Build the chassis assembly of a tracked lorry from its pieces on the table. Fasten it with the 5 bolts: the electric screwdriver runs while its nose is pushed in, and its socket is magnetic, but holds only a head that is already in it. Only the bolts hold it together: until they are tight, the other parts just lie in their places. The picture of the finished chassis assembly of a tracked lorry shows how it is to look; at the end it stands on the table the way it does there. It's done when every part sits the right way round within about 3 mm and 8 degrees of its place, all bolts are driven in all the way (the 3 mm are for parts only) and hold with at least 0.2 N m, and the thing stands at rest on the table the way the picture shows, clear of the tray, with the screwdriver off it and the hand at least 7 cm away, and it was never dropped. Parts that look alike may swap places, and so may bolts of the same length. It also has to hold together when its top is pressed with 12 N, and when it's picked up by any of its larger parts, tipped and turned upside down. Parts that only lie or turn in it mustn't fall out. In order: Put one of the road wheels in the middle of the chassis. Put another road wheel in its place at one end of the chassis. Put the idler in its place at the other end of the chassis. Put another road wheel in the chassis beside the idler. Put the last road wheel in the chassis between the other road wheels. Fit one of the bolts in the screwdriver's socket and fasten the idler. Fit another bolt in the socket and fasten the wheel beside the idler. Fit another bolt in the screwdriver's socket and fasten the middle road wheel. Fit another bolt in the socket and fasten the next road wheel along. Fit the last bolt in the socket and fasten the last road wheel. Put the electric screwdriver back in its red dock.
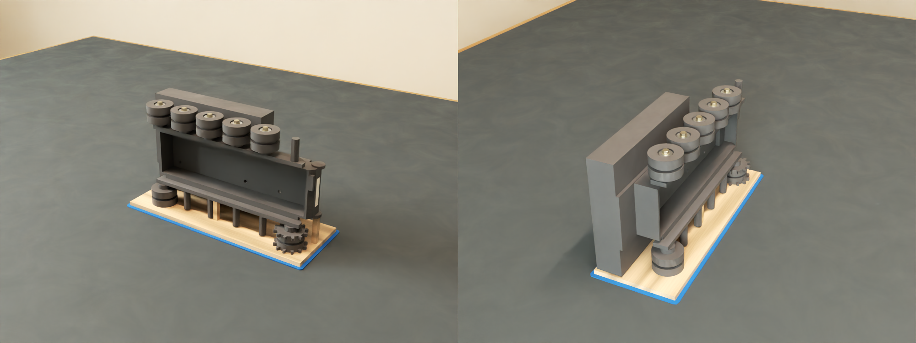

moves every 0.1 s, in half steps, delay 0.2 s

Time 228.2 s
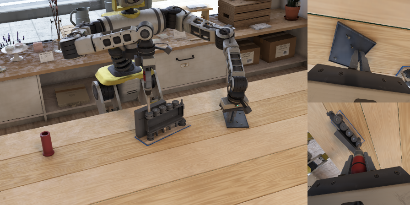C529 R491689625500600500519500402031e421650632 L578751657492595529404500473007e577675709

hold
hold
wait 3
Le503514507
hold
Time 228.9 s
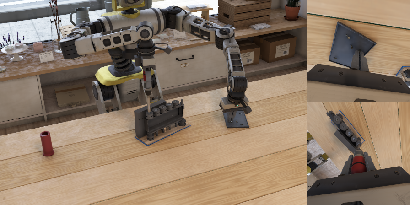C529 R491689625500600500519500402031e421650632 L578751657492595529404500473002e577675709

L499502502
hold
hold
hold
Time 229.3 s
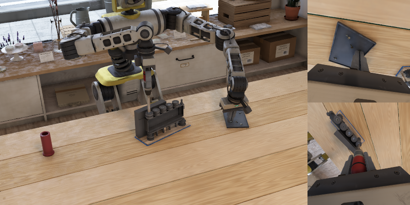C529 R491689625500600500519500402031e421650632 L578751657492596528404500473002e578676710

hold
hold
hold
hold
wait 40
